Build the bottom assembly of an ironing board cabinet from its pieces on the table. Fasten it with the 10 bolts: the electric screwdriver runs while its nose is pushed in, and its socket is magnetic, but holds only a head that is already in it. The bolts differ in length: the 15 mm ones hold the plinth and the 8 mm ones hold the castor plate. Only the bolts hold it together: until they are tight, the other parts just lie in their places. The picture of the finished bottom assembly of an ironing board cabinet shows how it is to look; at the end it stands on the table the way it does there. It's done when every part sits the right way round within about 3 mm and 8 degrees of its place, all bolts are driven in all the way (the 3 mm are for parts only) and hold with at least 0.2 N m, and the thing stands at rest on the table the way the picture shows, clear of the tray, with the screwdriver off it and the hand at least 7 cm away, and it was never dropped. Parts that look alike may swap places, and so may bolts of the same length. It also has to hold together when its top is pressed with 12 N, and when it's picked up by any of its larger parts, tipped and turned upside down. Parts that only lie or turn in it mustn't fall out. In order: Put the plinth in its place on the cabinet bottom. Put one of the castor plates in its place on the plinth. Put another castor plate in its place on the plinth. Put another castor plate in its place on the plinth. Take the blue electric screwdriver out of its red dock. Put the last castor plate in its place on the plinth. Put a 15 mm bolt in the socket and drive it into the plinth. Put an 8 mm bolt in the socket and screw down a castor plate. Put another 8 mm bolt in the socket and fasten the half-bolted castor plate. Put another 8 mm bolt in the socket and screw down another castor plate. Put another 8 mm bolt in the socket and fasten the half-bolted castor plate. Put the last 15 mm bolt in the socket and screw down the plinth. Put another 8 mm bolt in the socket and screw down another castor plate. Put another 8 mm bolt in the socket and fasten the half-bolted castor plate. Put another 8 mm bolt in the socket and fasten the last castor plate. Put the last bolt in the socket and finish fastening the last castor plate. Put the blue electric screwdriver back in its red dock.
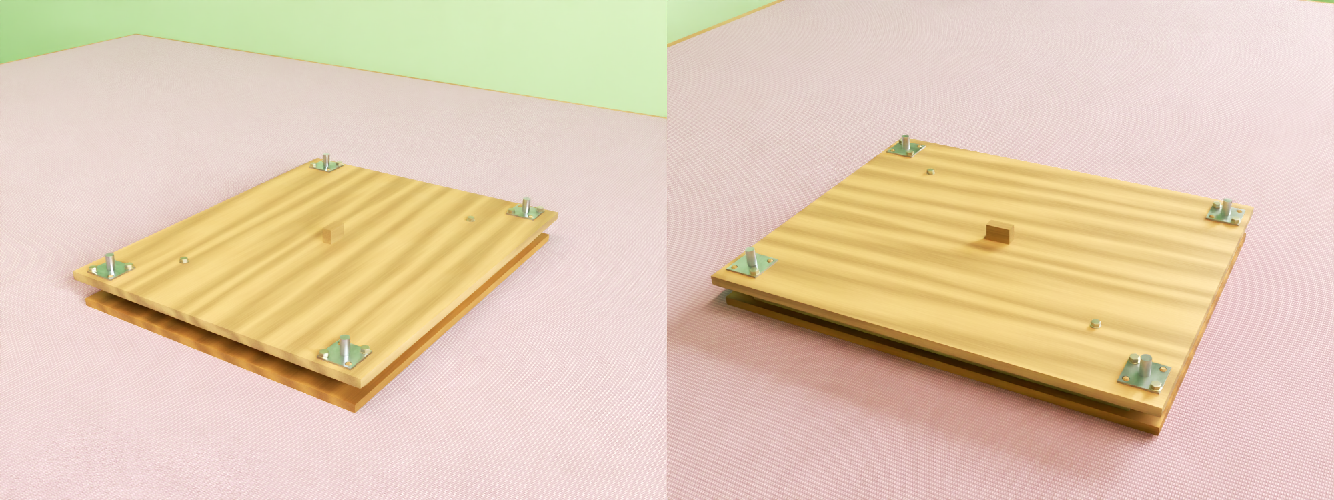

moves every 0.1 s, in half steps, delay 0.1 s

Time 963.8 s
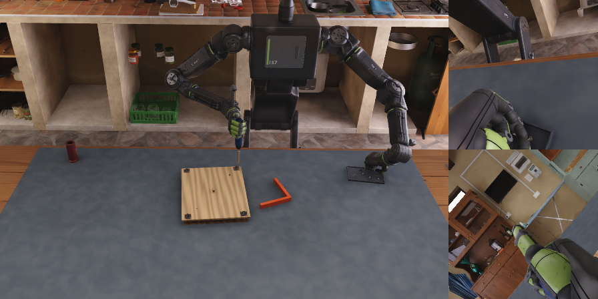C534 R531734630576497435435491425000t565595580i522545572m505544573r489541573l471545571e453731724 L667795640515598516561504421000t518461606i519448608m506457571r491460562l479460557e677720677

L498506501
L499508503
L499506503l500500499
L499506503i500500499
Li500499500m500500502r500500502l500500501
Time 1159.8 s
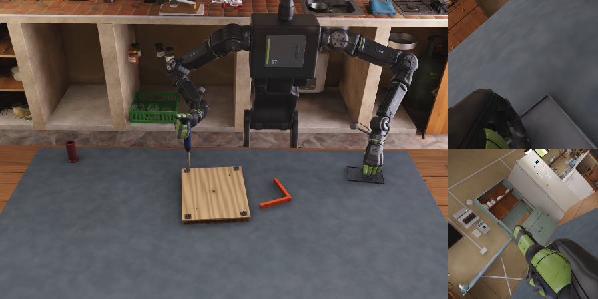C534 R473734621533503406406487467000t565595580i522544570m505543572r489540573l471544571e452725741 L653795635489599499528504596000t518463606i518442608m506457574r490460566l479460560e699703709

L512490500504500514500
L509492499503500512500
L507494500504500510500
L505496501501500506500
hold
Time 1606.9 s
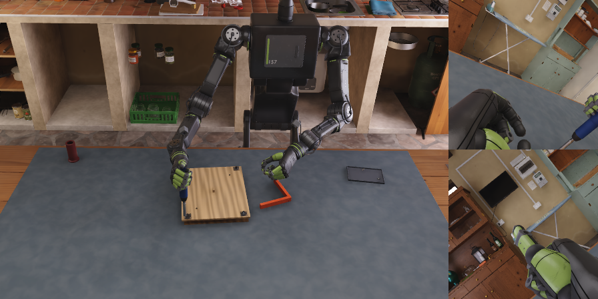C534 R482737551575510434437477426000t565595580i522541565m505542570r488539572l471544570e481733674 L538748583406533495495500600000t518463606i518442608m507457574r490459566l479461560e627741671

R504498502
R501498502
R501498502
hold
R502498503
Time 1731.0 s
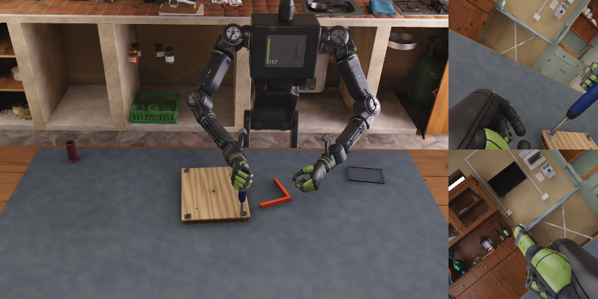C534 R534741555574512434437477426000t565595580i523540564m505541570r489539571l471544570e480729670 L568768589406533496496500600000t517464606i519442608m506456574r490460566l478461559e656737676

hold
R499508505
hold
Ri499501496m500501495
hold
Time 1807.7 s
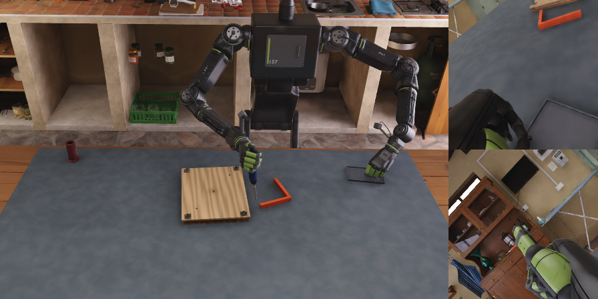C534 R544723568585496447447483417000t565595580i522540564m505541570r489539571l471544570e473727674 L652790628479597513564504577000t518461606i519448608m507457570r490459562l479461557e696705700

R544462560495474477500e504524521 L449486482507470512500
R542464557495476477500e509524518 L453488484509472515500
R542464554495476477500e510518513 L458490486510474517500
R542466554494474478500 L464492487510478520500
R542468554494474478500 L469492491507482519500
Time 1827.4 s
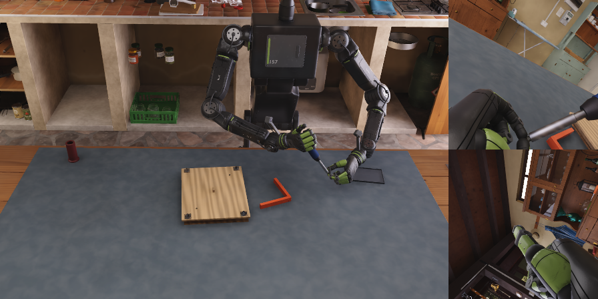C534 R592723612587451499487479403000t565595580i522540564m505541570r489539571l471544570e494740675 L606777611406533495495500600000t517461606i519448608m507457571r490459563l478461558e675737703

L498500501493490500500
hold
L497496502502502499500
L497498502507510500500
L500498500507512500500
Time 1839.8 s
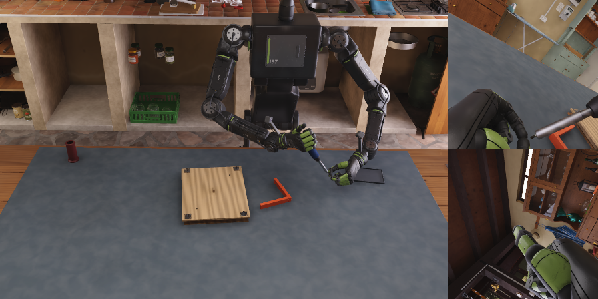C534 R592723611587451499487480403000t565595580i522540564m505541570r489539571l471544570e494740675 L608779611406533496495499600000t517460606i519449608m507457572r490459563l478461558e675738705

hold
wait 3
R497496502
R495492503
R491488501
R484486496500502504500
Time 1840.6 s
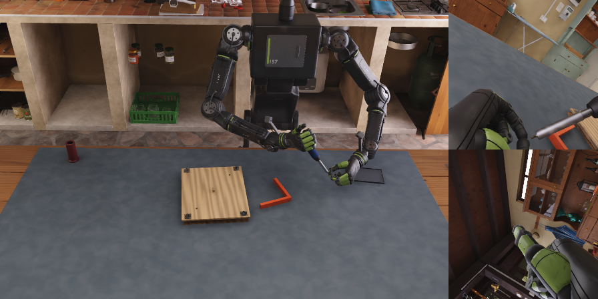C534 R592722611587451499487480403000t565595580i522540564m505541570r489539571l471544570e493740675 L608779611406533496495499600000t517460606i519449608m507457572r490459563l478461558e675738705

R475486490501504506500
R465486481502506508500
R457486472503508512500
R449490463503512517500
R444492459502514518500
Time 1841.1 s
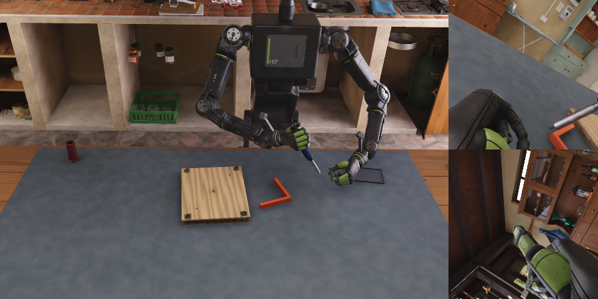C534 R584720606591459493483481403000t565595580i522540564m505541570r489539571l471544570e485738676 L608779611406533496495499600000t517460606i519449608m507457572r490459563l478461558e675738705

R442496456504514518500
R445494452504514518500
R447496452505514520500
R446498451505514520500 L498498501
R445500452504514518500e479482496 L497498499t500501500i500498500m500500501r500501501l501500501
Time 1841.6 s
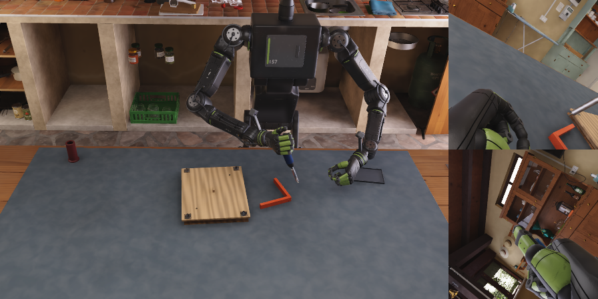C534 R569720592595475480475481405000t565595580i522540564m505541570r489539571l471544570e477734677 L608779611406533496495499600000t517460606i519449608m507457572r490459563l478461558e675738705

R444500450503514520500 L488498496t500502500i499496500m499500502r500500502
R444502450504514521500 L474494488t500503500i499495500r500500502l500500502
R443506448505516520500 L457490479m500500502
R442508447505516520500 L440484471497500499500
R444514447505514520500 L427478465e478498445
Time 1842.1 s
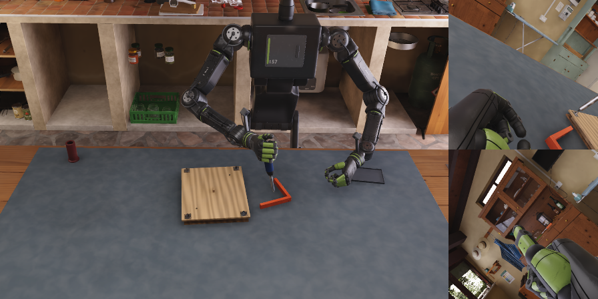C534 R554723578594493466466479408000t565595580i522540564m505541570r489539571l471544570e474731677 L601778607406532496495500600000t517463606i519443608m506457574r490459566l478461560e671740699

R448520450504514518500 L418474458
R456532459504512518500 L416474455
R466536467504510514500 L415474456
R474536476502508511500 L420474457
R487530487 L431476465
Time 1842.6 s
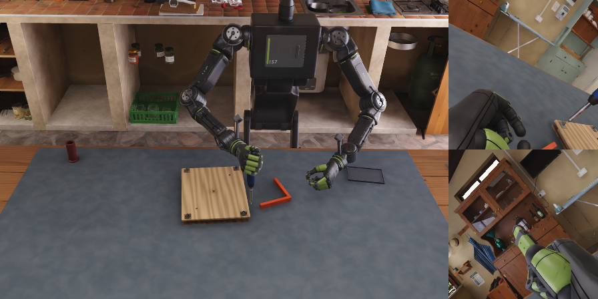C534 R543730566590507457460477411000t565595580i522540564m505541570r489539571l471544570e473728674 L581772597405532495495500600000t517463606i518443608m507457575r490459566l478461560e664738685

R494522494500502504500 L447480474
R497512499502502503500 L466488483
R501504502 L481492493
R502498503
hold
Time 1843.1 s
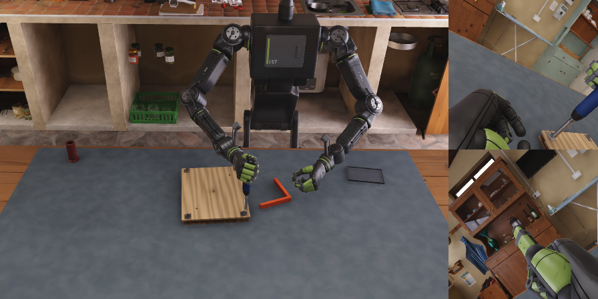C534 R541737564589510455458477412000t565595580i522540564m505541570r489539571l471544570e474726672 L568769590406533495495500600000t517463606i518443608m507457575r490459566l478461560e657735674

hold
hold
hold
hold
hold
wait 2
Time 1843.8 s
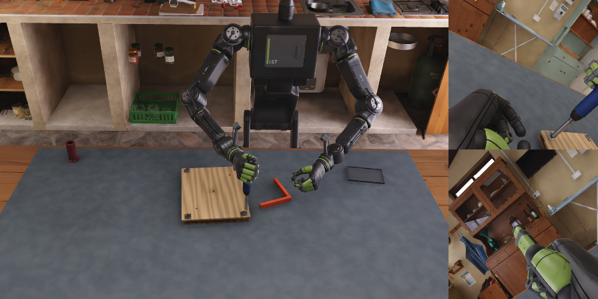C534 R540737564589510455458477412000t565595580i522540564m505541570r489539571l471544570e474726672 L568768590406533495495501600000t517463606i518443608m507457575r490459566l478461560e657735674

hold
hold
hold
hold
hold
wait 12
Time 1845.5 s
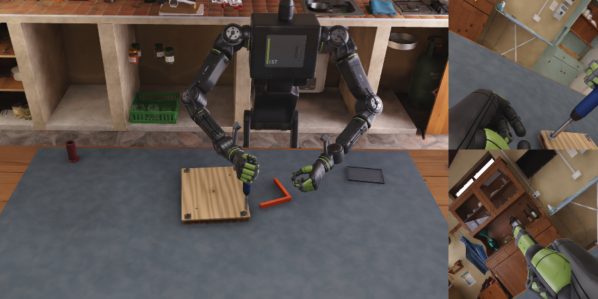C534 R540737564589510455458477412000t565595580i522540564m505541570r489539571l471544570e474726672 L568769590406533495495501600000t517463606i518443608m507457575r490459566l478461560e657735674

hold
hold
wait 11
R501498502
R501500502
R502502503
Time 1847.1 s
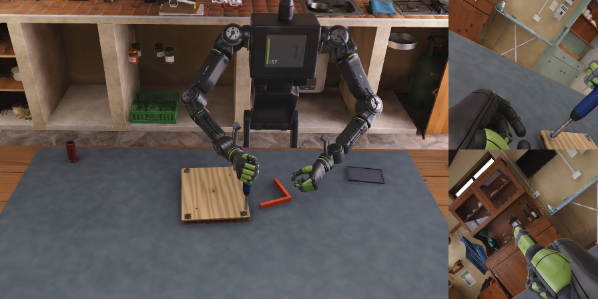C534 R540737563589510455458477412000t565595580i522540564m505541570r489539571l471544570e474726672 L568769590406533495495501600000t517463606i518443608m507457575r490459566l478461560e657735674

R502502503
R501502502
hold
R498498501
R498500501
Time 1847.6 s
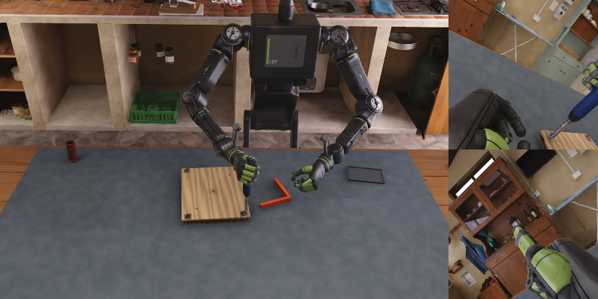C534 R541738563589510455458477412000t565595580i522540564m505541570r489539571l471544570e474726672 L568769590406533495495501600000t517463606i518443608m507457575r490459566l478461560e657735674

hold
R502500503
R502498503499500503500
hold
hold
hold
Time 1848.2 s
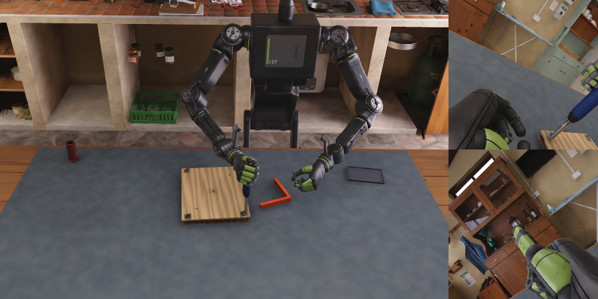C534 R540739563589511455458476412000t565595580i522540564m505541570r489539571l471544570e474726671 L568769590406533495495501600000t517463606i518443608m507457575r490459566l478461560e657735674

hold
hold
hold
hold
hold
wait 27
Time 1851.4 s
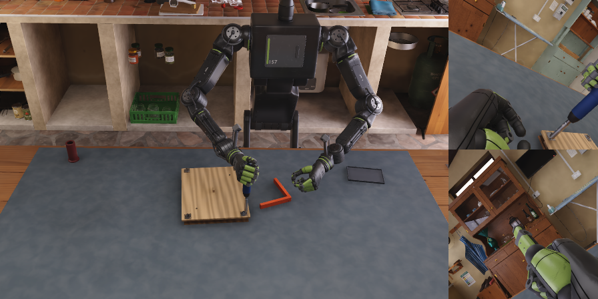C534 R540739563589511455458476412000t565595580i522540564m505541570r489539571l471544570e474726671 L568769590406533495495501600000t517463606i518443608m507457575r490459566l478461560e657735674

hold
hold
hold
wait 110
L501496502
L501492502
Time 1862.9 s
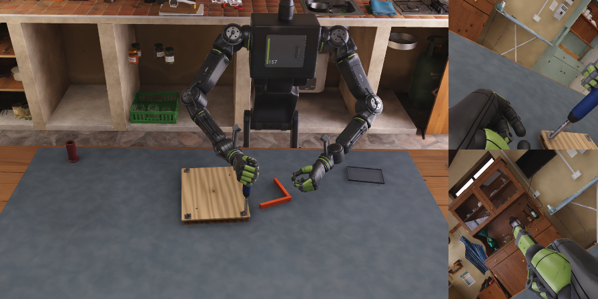C534 R540739563589511455458476412000t565595580i522540564m505541570r489539571l471544570e474726671 L568768590406533495495501600000t517463606i518443608m507457575r490459566l478461560e657735674

R501498502 L501488502500502500500
L505482504500504500500
R502498503 L516476504500508500500
L534470505500512500500
R502498503 L551466506500520500500i500499500
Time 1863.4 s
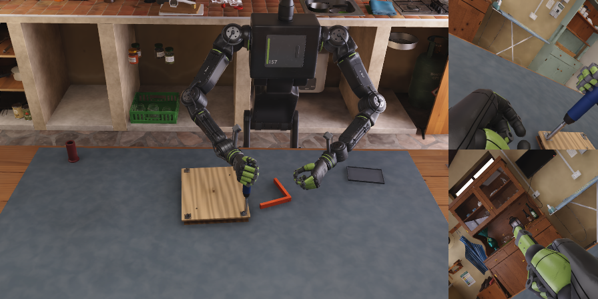C534 R540739563589511455458476412000t565595580i522540564m505541570r489539571l471544570e474726671 L571764590406533500501500600000t517463606i518443608m507457575r490459566l478461560e661732674

L569466509500530500500e528480499
R501500502 L583466510500536500500t500501500
R499502503 L590466509499538498500
R500504504 L592464509498540497500
R499508503 L591464510496542493500
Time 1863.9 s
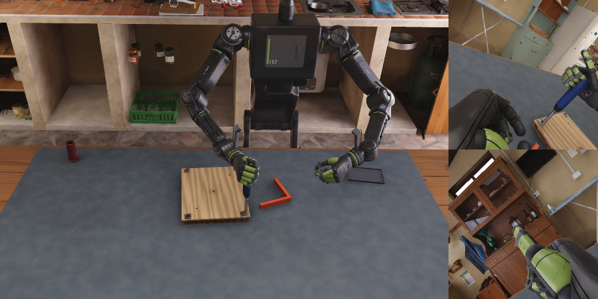C534 R541739563589511455458476412000t565595580i522540564m505541570r489539571l471544570e474726671 L591756593410534526528500596000t517464606i519442608m507457575r490459566l478461560e667726673

R499510503 L586464511493540488500i500499500e500450458
R499510503 L582466511489538481500
R498510504 L577466511484536474500
R498510504 L571466513478534469500
R498510504 L569466514473532467500
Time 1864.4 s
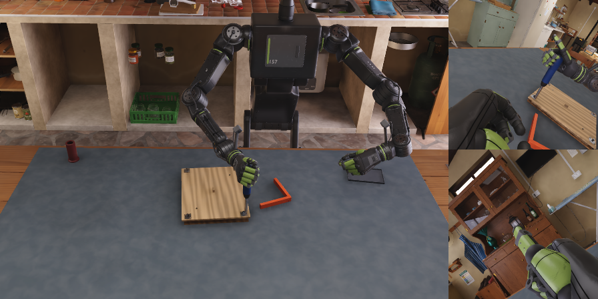C534 R541740563589512455459476412000t565595580i522540564m505541570r489539571l471544570e475726671 L616747597434555551562502578000t517465606i519441608m507457575r490459566l478461560e670711664

L568468515470530467500
L565468514467530466500
R499508505 L566466516464528468500
L567466518462526469500e541458522
R499510505 L570466518461522470500
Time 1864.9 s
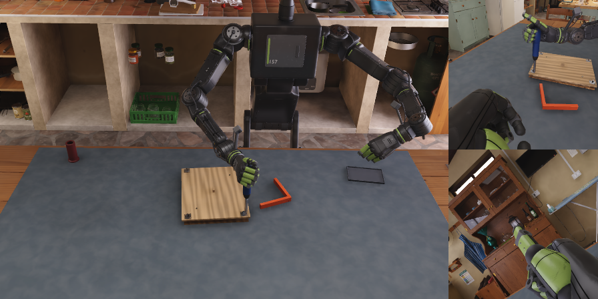C534 R541741563589512455459476412000t565595580i522540564m505541570r489539571l471544570e475726671 L637740600468585541581502559001t517465606i519441608m507457575r490459566l478461560e679700667

L571466520459518471500
L574466521457514472500
L568470519459510476500t501501500
L557476517464504480500
L543482513472502484500t500501500
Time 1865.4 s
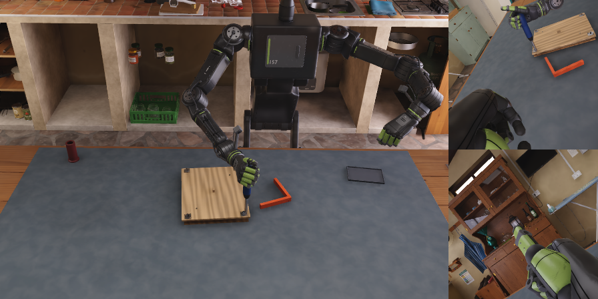C534 R541741563589512455459476412000t565595580i522540564m505541570r489539571l471544570e475726671 L657733603493599508588502548001t518465606i519441608m507457575r490459566l478461560e692693682

L530488510482500490500
L515490505490500495500
R498510504
L498498501
hold
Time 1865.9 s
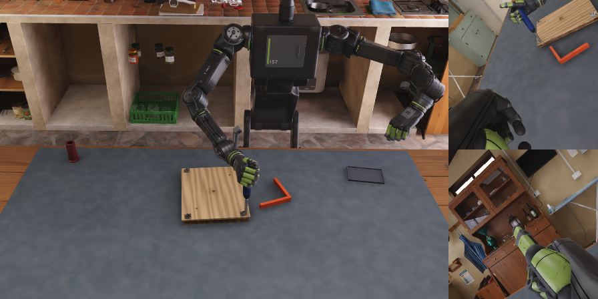C534 R541741563589512455459476412000t565595580i522540564m505541570r489539571l471544570e475726671 L662731604498600499588502548001t517465606i519441608m507457575r490459566l478461560e695692687

hold
hold
hold
R498510504
hold
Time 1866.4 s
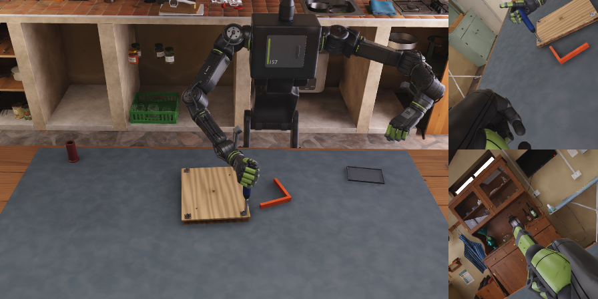C534 R541741563589512455459476412000t565595580i522540564m505541570r489539571l471544570e475726671 L662732604498600499588502548001t517465606i519441608m507457575r490459566l478461560e695692687

hold
hold
hold
hold
hold
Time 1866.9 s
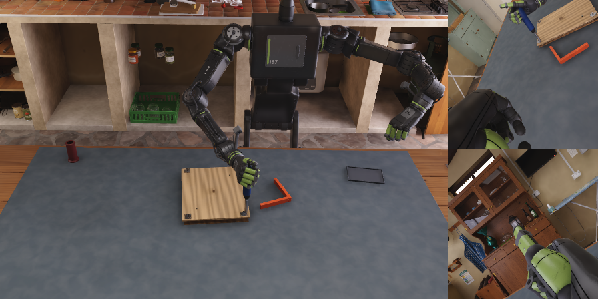C534 R541741563589512455459476412000t565595580i522539564m505540569r489538571l471544570e475726671 L662732604498600499588502548001t517465606i519441608m507457575r490459566l478461560e695692687

Ri500501496m500501495
hold
hold
hold
Ri500501495
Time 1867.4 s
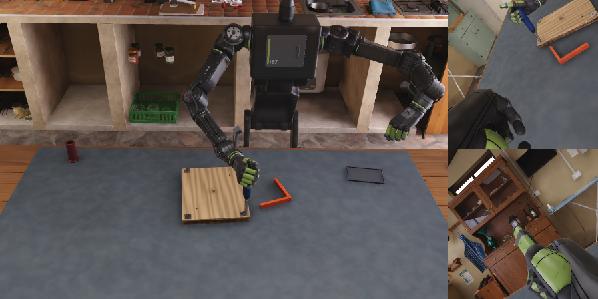C534 R541741563588512455459476412000t565595580i523539564m505540570r489539571l471544570e475726671 L662732604498600499588502548001t517465606i519441608m507457575r490459566l478461560e695692687

hold
hold
hold
hold
R499506505
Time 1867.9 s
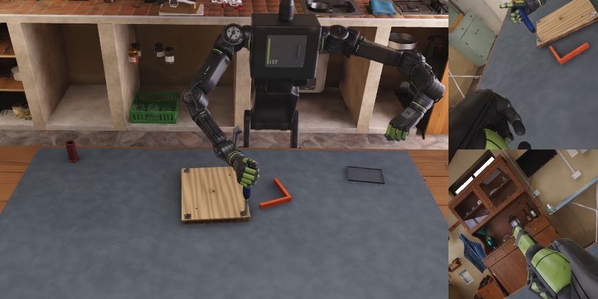C534 R541741563588512455459476412000t565595580i523539563m505540569r489539571l471544570e475726671 L662732604498600499588502548001t517465606i519441608m507457575r490459566l478461560e695692687

R499502505
R498498504
R498494504
R498488504
R498480504e496492498
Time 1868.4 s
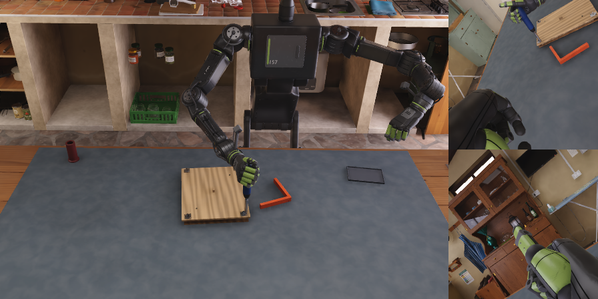C534 R541740563589512455459476412000t565595580i523539563m505540569r489539571l471544571e474727671 L661732604498600499588502548001t517465606i519441608m507457575r490459566l478461560e695692687

R498468504
R498464504r500501495
R498478504
R499484503
hold
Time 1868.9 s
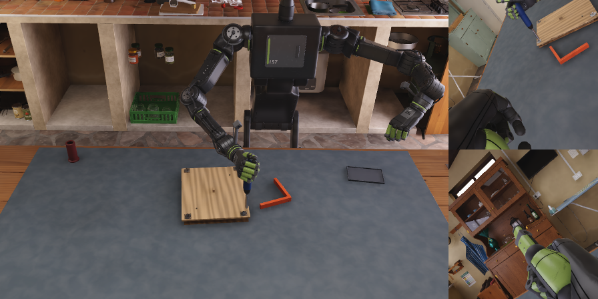C534 R541735563589511455458476412000t565595580i523539563m505540569r489539571l471544570e474726672 L662732604498600499588502548001t517465606i519441608m507457575r490459566l478461560e695691687

R498494501
hold
hold
R498496504
hold
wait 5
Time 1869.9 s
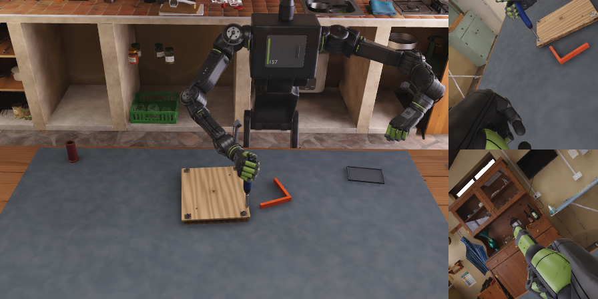C534 R541734563589511455458476412000t565595580i523539563m505540569r489539571l471544570e474726672 L661732604498600499588502548001t517465606i519441608m507457575r490459566l478461560e695691687

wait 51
R499492503
R498488504
R495484508
R489478513501498502500
R481472526
R470468539500496500500
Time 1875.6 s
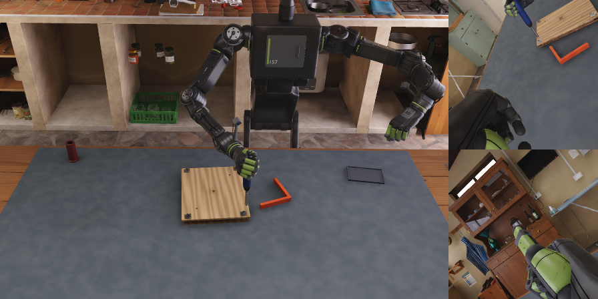C534 R540731565589511456459476412000t565595580i523539563m505540569r489539571l471544570e471728675 L662732604498600499588502548001t517465606i519441608m507457575r490459566l478461560e695691687

R458468554500494500500
R448466565500494500500
R443470575501492502500
R440470579501492502500
R439468580500492500500
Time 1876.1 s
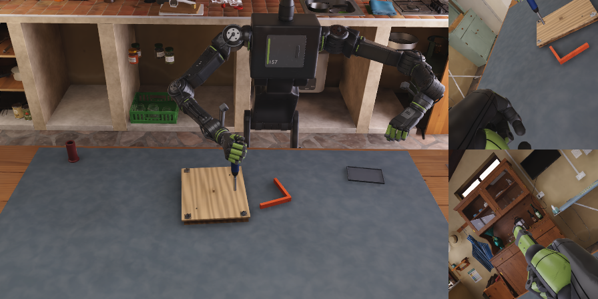C534 R527723581591511460464476410000t565595580i523539563m505540569r489539571l471544570e453718689 L661732604498600499588502548001t517465606i519441608m507457575r490459566l478461560e695691687

R440470581500490500500
R439468580498490501500
R440470579500490500500
R444470577500492500500
R448470572501492502500
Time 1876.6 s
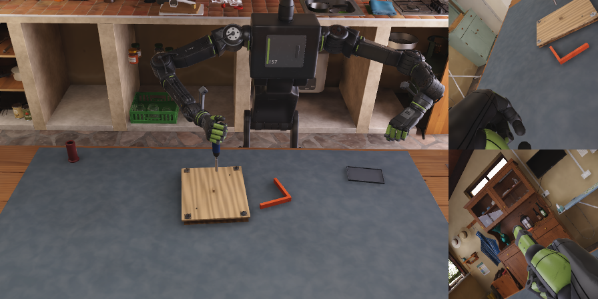C534 R512717600593511466469476408000t565595580i523539563m505540569r489539571l471544570e440700702 L661732604498600499588502548001t517465606i519441608m507457575r490459566l478461560e695691687

R455476560501492502500
R465482547
R478488532500496500500
R487490517500496500500
R495494508
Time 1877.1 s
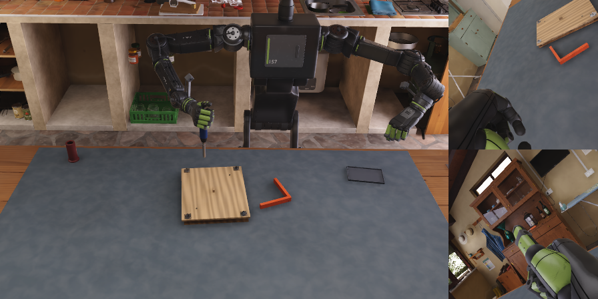C534 R501712614595511470473477406000t565595580i523539563m505540569r489539571l471544570e435686715 L661732604498600499588502548001t517465606i519441608m507457575r490459566l478461560e695691687

hold
hold
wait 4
R499496503499500503500
hold
hold
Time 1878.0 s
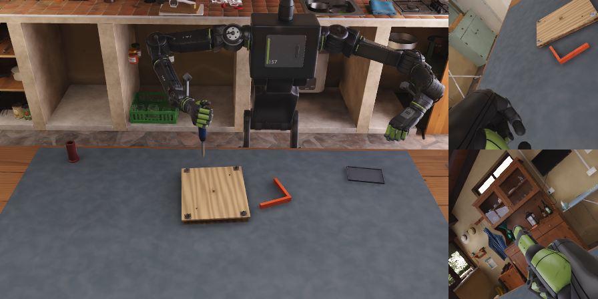C534 R501711615595511471474476406000t565595580i523539563m505540569r489539571l471544570e435685715 L661732604498600499588502548001t517465606i519441608m507457575r490459566l478461560e695691687

B500498500
R502498503 B500493500
R499498503 B500485500
B500476500
B500467500
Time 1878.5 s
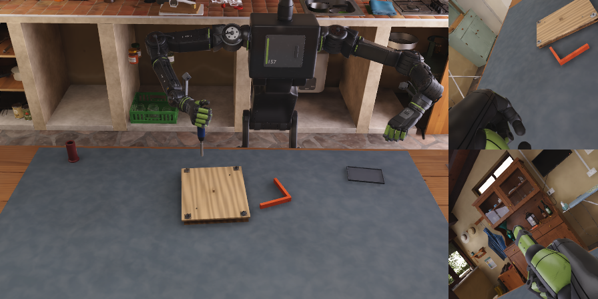C534 R498711615595511471474476406000t565595580i523539563m505540569r489539571l471544570e429685715 L658732604498600499588502548001t517465606i519441608m507457575r490459566l478461560e689691687

B500460500
B500454500
B500448500
B501443500
B501440499
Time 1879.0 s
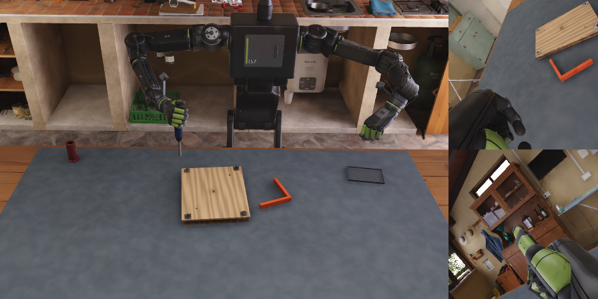C534 R473711615595511471474476406000t565595580i523539563m505540569r489539571l471544570e403685715 L633732604498600499588502548001t517465606i519441608m507457575r490459566l478461560e663691687

B500438499
B500436500
B500436500
B500438500
B500440500
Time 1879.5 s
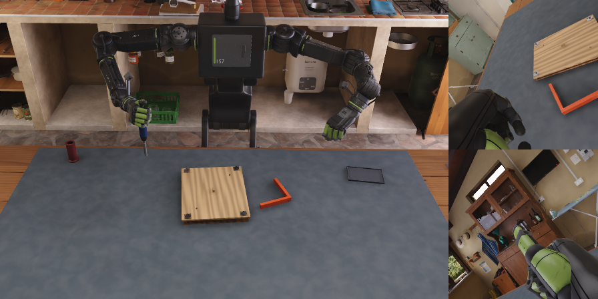C534 R438711615595511471474476406000t565595580i523539563m505540569r489539571l471544570e369685716 L598731604498600499588502548001t517465606i519441608m507457575r490459566l478461560e629691687

B501444500
B501449500
B500454500
B500461500
B500468499
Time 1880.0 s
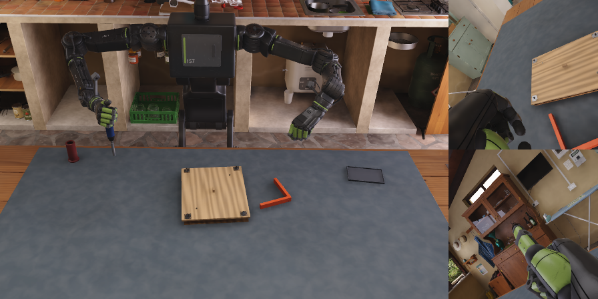C534 R409712615595511471474476406000t565595580i523539563m505540569r489539571l471544570e343685716 L570732604499600499588502548001t517465606i519441608m507457575r490459566l478461560e602691687

B500477500
B500485500
hold
hold
hold
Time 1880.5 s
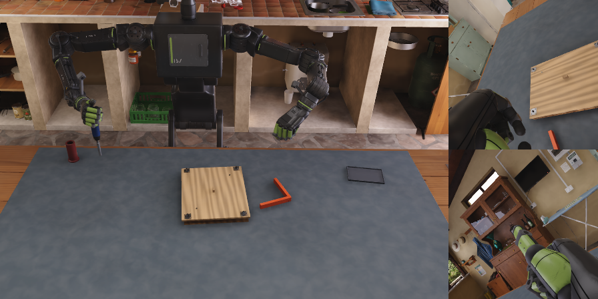C534 R400711616595511471474476406000t565595580i523539563m505540569r489539571l471544570e336685716 L561731605499600499588502548001t517465606i519441608m507457575r490459566l478461560e595691687

hold
hold
hold
hold
hold
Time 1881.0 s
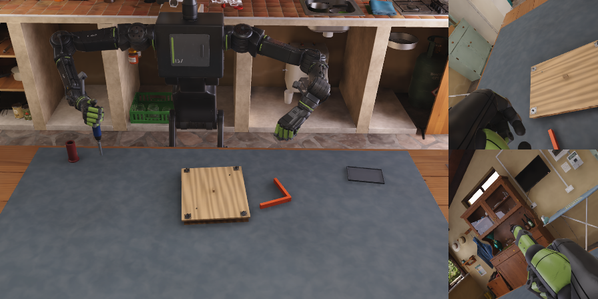C534 R401711616595511471474476406000t565595580i523539563m505540569r489539571l471544570e336685716 L561732605498600499588502548001t517465606i519441608m507457575r490459566l478461560e595691687

hold
hold
hold
hold
hold
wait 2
